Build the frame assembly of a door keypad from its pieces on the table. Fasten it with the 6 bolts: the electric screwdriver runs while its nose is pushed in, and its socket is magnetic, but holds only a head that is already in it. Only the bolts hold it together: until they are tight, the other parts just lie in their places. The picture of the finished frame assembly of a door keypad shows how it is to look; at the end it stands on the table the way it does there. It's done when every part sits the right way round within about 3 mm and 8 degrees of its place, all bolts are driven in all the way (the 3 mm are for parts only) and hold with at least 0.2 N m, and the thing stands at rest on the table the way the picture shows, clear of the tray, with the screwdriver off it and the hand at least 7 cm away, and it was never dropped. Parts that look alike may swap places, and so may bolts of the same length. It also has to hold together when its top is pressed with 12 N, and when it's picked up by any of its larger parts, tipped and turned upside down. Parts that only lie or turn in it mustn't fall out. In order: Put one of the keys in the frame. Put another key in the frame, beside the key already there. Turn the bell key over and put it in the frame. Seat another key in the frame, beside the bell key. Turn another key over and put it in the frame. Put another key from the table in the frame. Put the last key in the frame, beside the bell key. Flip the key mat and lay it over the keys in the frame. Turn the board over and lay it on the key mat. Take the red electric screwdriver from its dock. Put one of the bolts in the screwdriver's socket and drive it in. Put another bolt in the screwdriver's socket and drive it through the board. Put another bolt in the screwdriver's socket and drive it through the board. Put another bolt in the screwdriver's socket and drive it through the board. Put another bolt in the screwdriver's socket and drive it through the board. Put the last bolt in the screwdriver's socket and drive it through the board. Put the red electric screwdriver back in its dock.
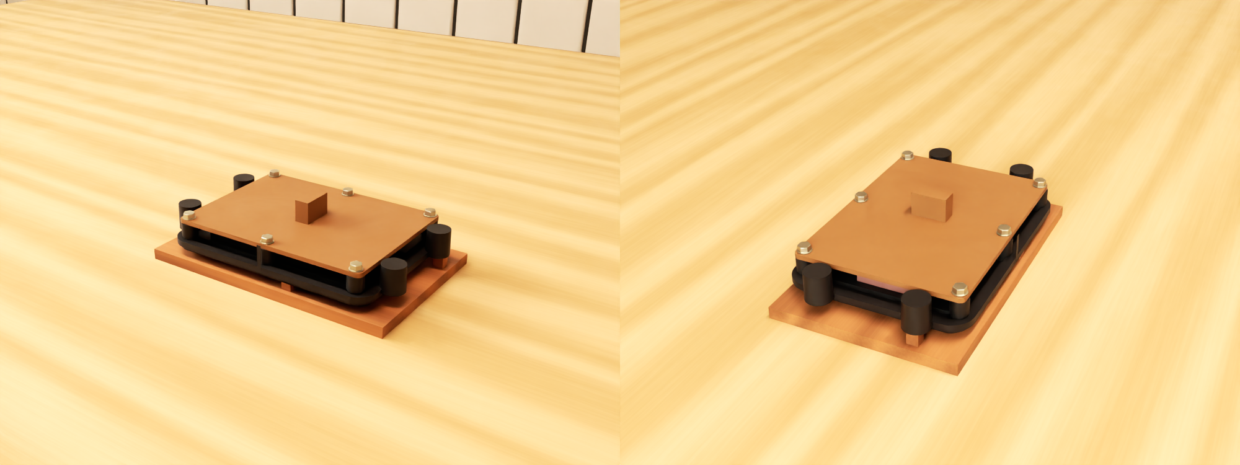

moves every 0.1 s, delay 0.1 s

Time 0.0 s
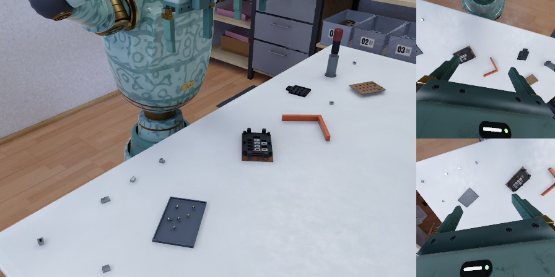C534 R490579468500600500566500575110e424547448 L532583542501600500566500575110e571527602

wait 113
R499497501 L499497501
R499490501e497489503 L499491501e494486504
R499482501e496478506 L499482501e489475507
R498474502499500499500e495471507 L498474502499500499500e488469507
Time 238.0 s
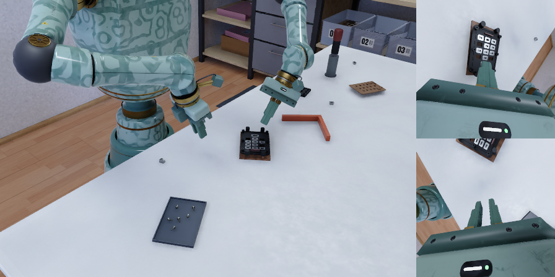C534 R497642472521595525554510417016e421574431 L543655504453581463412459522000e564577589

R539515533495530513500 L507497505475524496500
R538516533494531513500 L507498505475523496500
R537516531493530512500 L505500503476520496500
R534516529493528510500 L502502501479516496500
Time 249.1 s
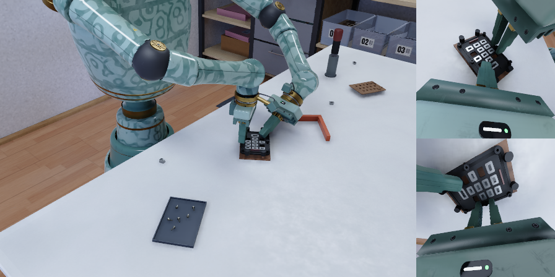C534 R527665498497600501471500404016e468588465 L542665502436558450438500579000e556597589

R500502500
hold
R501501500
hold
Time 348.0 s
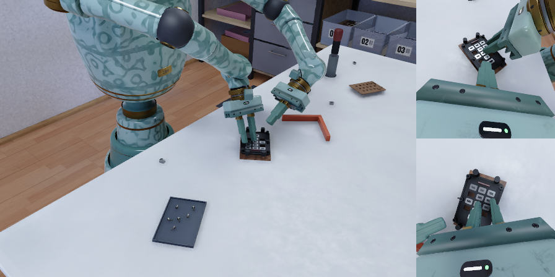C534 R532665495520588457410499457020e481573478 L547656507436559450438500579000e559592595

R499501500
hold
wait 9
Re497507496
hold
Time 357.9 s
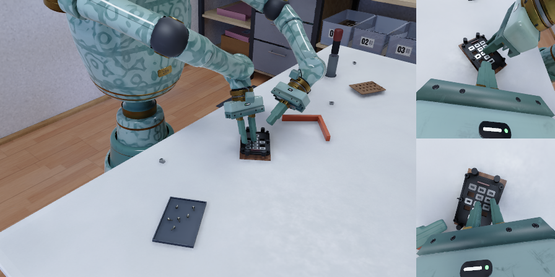C534 R532665495518591463409500458021e477577473 L547656507436559450438500579000e559592595

hold
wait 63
R500500500500500500496
hold
R499500500
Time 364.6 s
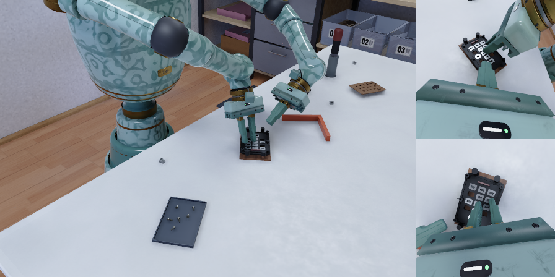C534 R532665495518591463409501458018e477577473 L547656507436559450438500579000e559592595

hold
hold
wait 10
R499499500
R499497500
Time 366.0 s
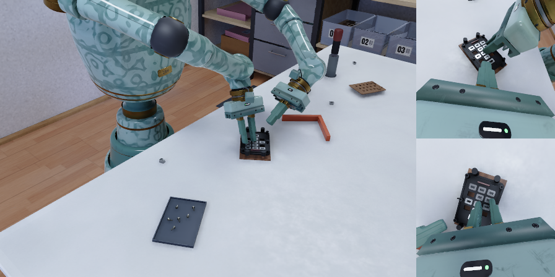C534 R532665495518591463409501458018e477577473 L547656507436559450438500579000e559592595

R499495500
R499493500
R500492501
R500500500
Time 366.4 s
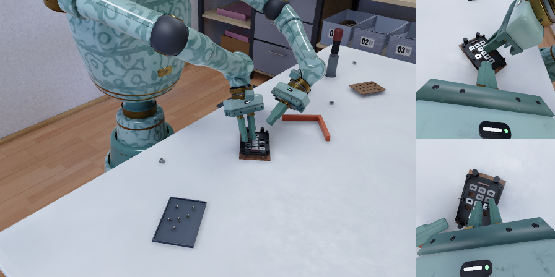C534 R532663495518591463409501458016e477575472 L547656507436559450438500579000e559592595

hold
hold
hold
hold
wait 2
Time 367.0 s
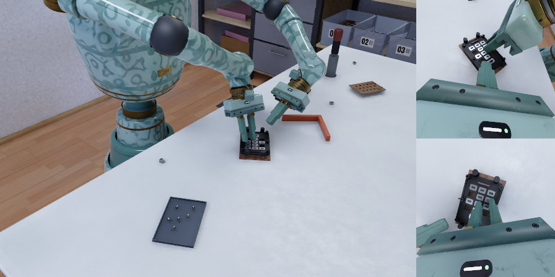C534 R532664495518591463409500458016e477576472 L547656507436559450438500579000e559592595

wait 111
R499500500500500500504
hold
R499500501499499499500
R500499501498498499500
R500500501497497499500
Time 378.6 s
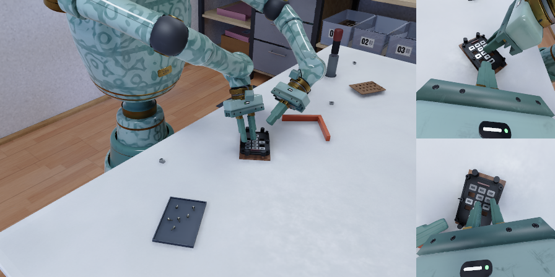C534 R532664495518591463409501457020e477576472 L547656507436559450438500579000e559592595

R500500500497497499500
R500501500498497499500
R500501500498498499500
R499501501498498499500
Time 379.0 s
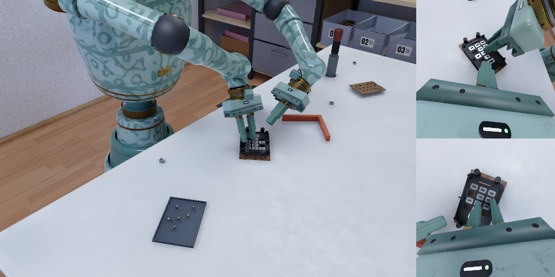C534 R532664495521589460411500454020e478575473 L547656507436559450438500579000e559592595

hold
R500500500499499499500
hold
hold
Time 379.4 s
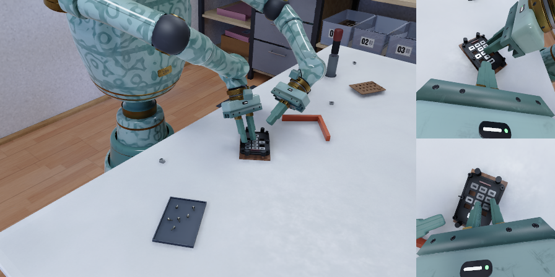C534 R532665495523588459412500452020e478575474 L547656507436559450438500579000e559592595

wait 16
R499500499
R499501499
hold
R500502500
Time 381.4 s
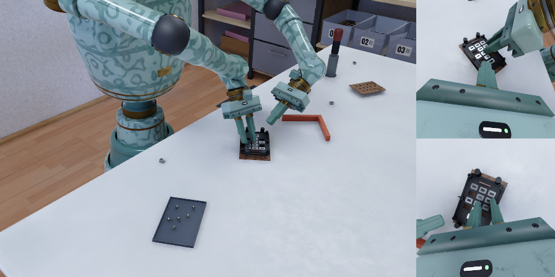C534 R532665495523588459412501452021e478576473 L547656507436559450438500579000e559592595

hold
R500501500
hold
R499500500
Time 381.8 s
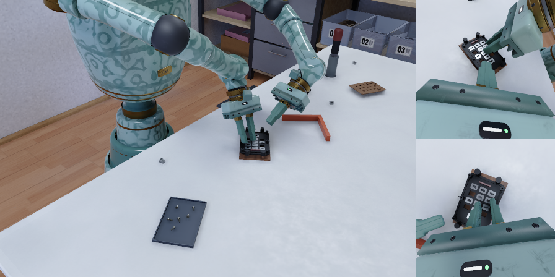C534 R532665495523588459412501452020e478576474 L547656507436559450438500579000e559592595

hold
hold
R500500500
hold
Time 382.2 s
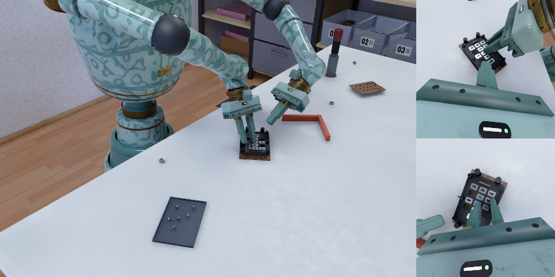C534 R532665495523588459413501452021e478576473 L547656507436559450438500579000e559592595

hold
hold
hold
Re496508497
hold
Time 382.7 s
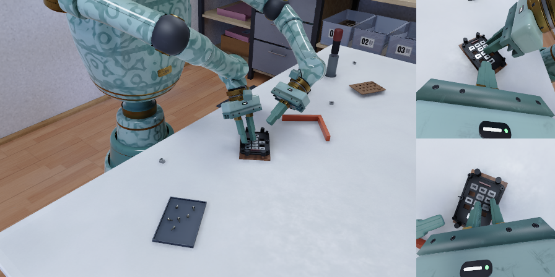C534 R532665495523588459412500452020e478576473 L547656507436559450438500579000e559592595

hold
hold
hold
hold
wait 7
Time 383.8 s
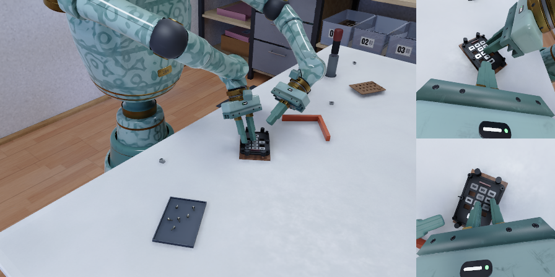C534 R532665495523588459413501452021e477578473 L547656507436559450438500579000e559592595

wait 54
R500500500
R500501499
hold
R500501500
hold
hold
hold
hold
R499500500
hold
hold
R500500500
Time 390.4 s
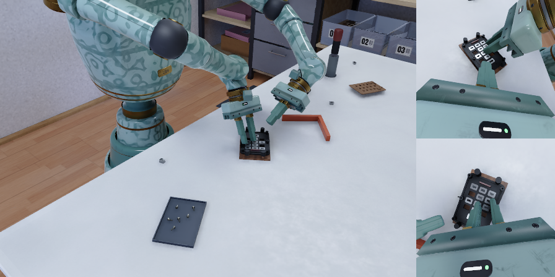C534 R532665494523588459413501452021e477578473 L547656507436559450438500579000e559592595

hold
Re497506498
hold
hold
hold
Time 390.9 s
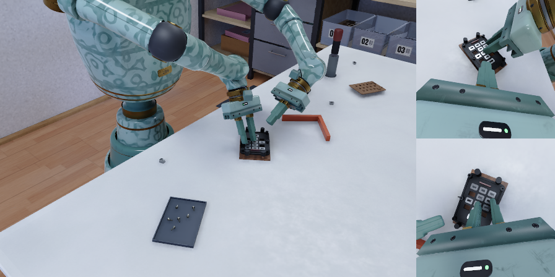C534 R532665494523588459412501452021e476579472 L547656507436559450438500579000e559592595

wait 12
R499501500
hold
R499500501
hold
hold
R499501500
hold
hold
hold
hold
Re498505499
hold
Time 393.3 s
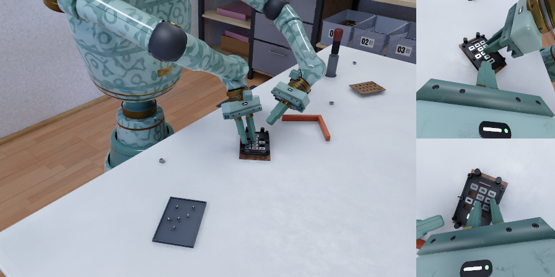C534 R532665494523588459413501452020e476579472 L547656507436559450438500579000e559592595

hold
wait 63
R499501500500500500497
R500501500
hold
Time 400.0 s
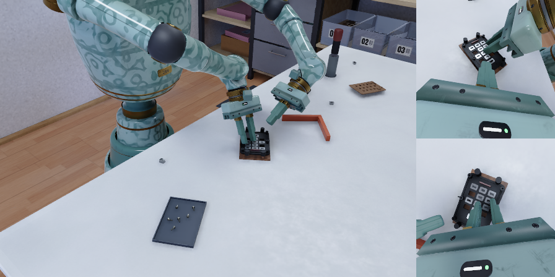C534 R532665495524588459413500451018e476580472 L547656507436559450438500579000e559592595

hold
R500501500500500500495
hold
hold
hold
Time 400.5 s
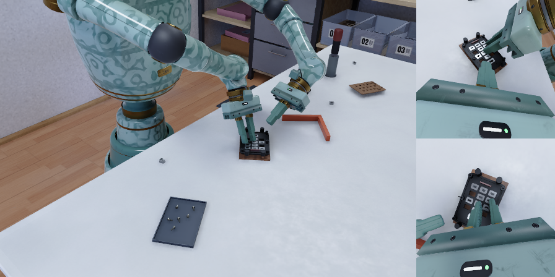C534 R532665495523588458413500451018e476580472 L547656507436559450438500579000e559592595

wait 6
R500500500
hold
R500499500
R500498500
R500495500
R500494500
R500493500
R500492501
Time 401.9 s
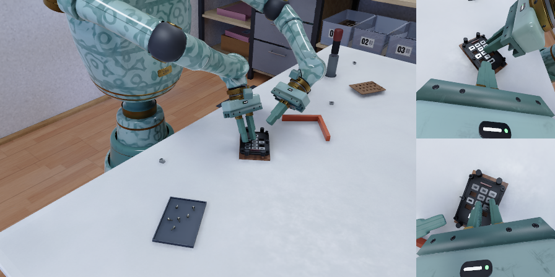C534 R532664495523588458413500451018e476579472 L547656507436559450438500579000e559592595

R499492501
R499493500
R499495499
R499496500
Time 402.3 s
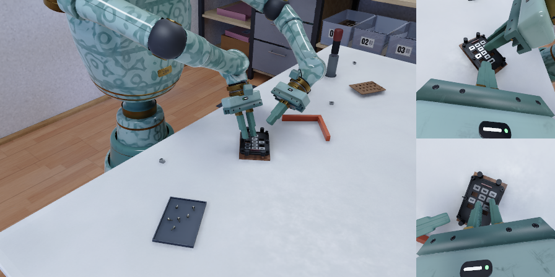C534 R532661495524588459413500451018e476577471 L547656507436559450438500579000e559592595

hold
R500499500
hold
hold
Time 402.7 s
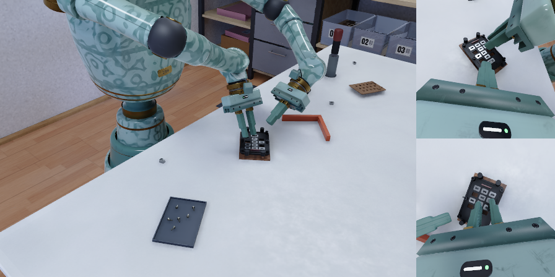C534 R532660495523588458413500451013e476576471 L547656507436559450438500579000e559592595

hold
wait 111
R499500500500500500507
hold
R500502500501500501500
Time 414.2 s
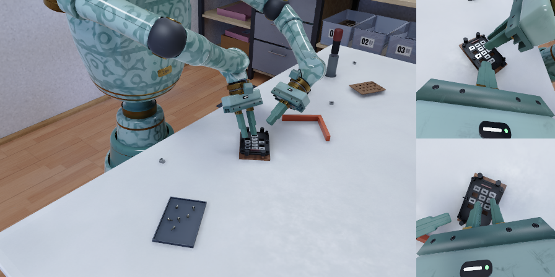C534 R532660495523588459413500451021e476576471 L547656507436559450438500579000e559592595

R500504500502500501500
R499506500503500501500
R499507500503500501500
R499507500502500502500
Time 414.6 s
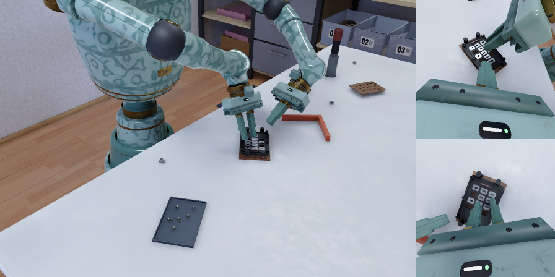C534 R532662494522590461413500451020e476578470 L547656507436559450438500579000e559592595

R499506500
R500504501501500500500
hold
R500500500
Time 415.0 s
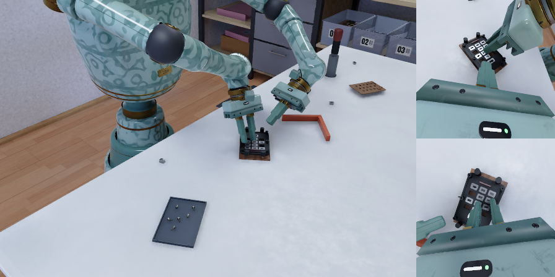C534 R532664494521591463412500452020e475580470 L547656507436559450438500579000e559592595

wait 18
R500501500
hold
R499501501
R499501501
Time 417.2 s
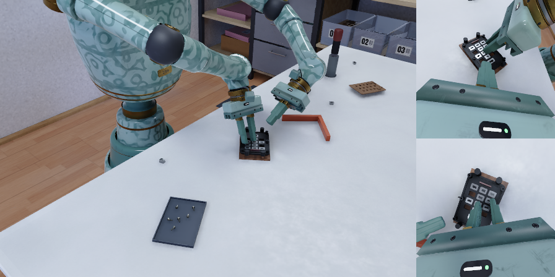C534 R532665494521591463412500452020e475580470 L547656507436559450438500579000e559592595

R499502500
R500502500
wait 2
R499500500
hold
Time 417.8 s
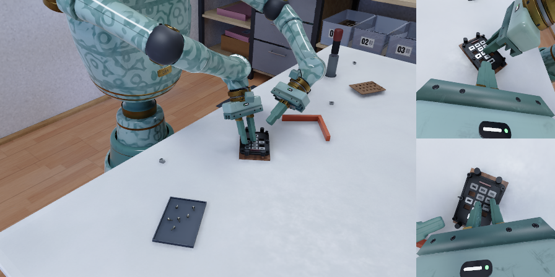C534 R532665494521590463412500452020e475581471 L547656507436559450438500579000e559592595

hold
hold
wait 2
Re499504500
hold
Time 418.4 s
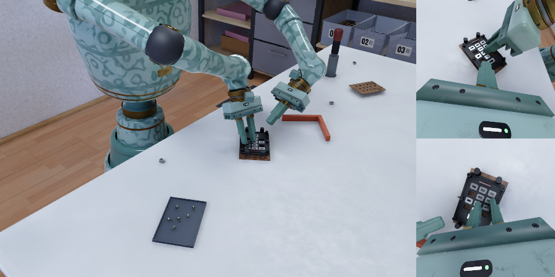C534 R532665494521591463413500452020e475580470 L547656507436559450438500579000e559592595

hold
hold
R500500500
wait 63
R499500501
hold
hold
hold
hold
hold
hold
hold
hold
hold
hold
hold
hold
hold
hold
hold
hold
hold
hold
hold
hold
hold
hold
hold
hold
hold
hold
hold
hold
hold
hold
hold
hold
hold
hold
hold
hold
hold
hold
hold
hold
hold
hold
hold
hold
hold
hold
hold
hold
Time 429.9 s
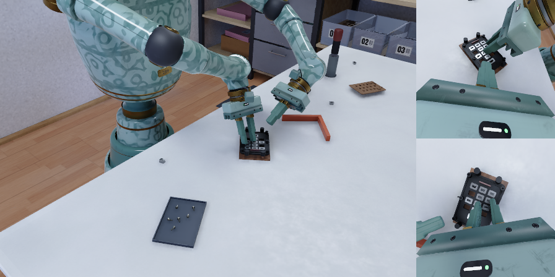C534 R532665495521591463412500452020e474581470 L547656507436559450438500579000e559592595

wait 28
R500499501
hold
hold
hold
Re502496501
hold
hold
hold
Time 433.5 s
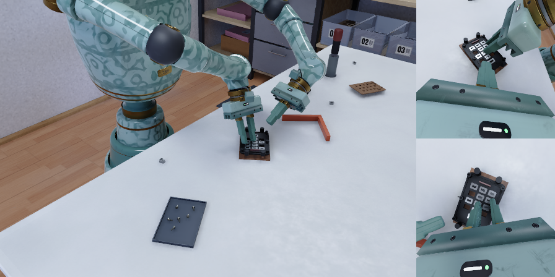C534 R532665495521591463412500452020e475580471 L547656507436559450438500579000e559592595

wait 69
R500500500500501500500
R499500500500502500500
R499500500500502500500
R499500501500503500500
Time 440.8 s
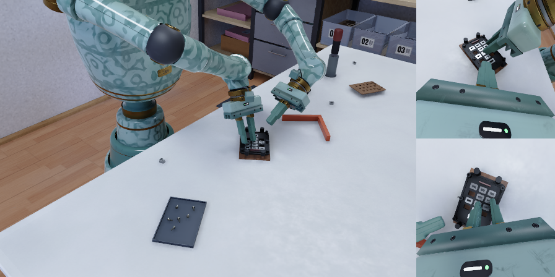C534 R532665495520591463412500453020e475580471 L547656507436559450438500579000e559592595

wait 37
R500500500
hold
hold
hold
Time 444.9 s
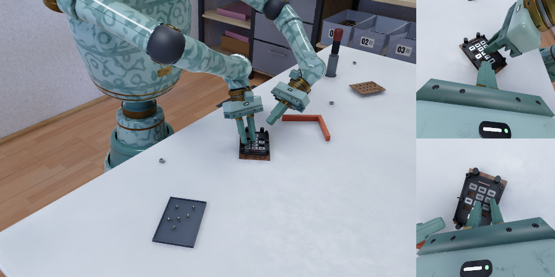C534 R532665495519591462411500455020e475581472 L547656507436559450438500579000e559592595

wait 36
R499500500500500500497
hold
hold
R500500500
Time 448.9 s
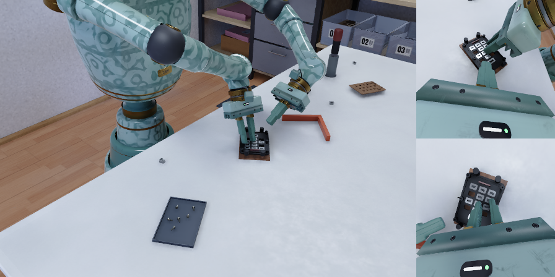C534 R532665495519591462411500455018e475581471 L547656507436559450438500579000e559592595

R500500500500500500496
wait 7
R500499500
R500496500
R499492500
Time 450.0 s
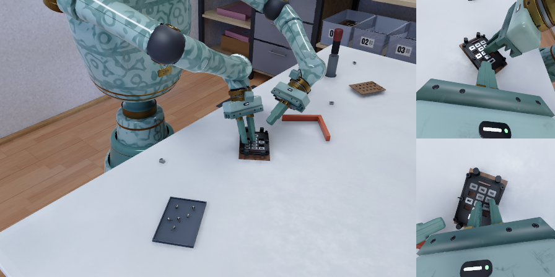C534 R532665495519591462411500455017e475581471 L547656507436559450438500579000e559592595

R499491500
R500492503
R499501500
hold
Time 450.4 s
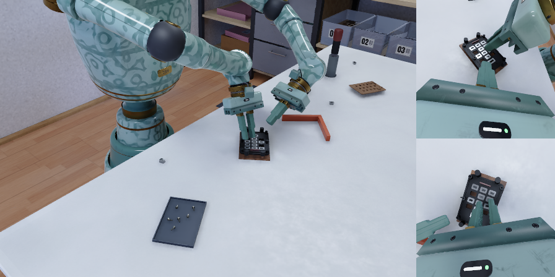C534 R532662495519591462411500455014e476578471 L547656507436559450438500579000e559592595

hold
hold
R500500501
hold
hold
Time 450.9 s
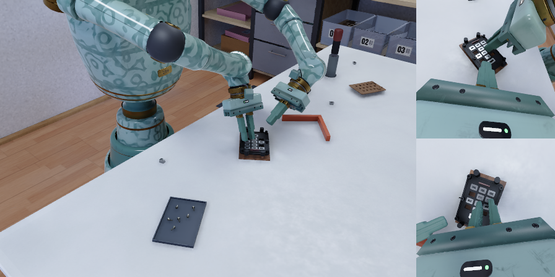C534 R531663495519591462411500455014e475579471 L547656507436559450438500579000e559592595

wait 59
R500499500500500500506
hold
hold
hold
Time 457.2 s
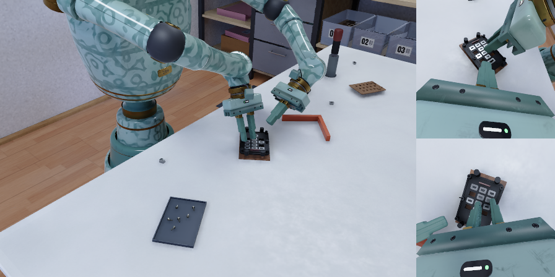C534 R532663495519591462411500455020e475579471 L547656507436559450438500579000e559592595

R499500500499499500500
R499501500499498499500
R500501500498498499500
R500501500498498499500
R500501500498498499500
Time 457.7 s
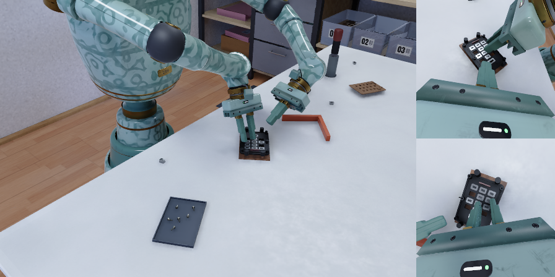C534 R532664495521590461412500453020e476579471 L547656507436559450438500579000e559592595

R500501500498498499500
R500501500498498499500
hold
hold
